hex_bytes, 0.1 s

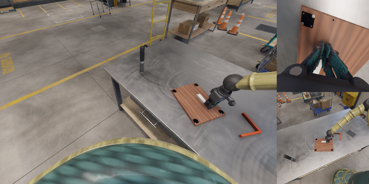R 469 632 414, -3 100 8, -94 0 -33, 7. Camera 662, 0 77 64, 100 0 0

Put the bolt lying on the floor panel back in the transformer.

807801801800800800CE4
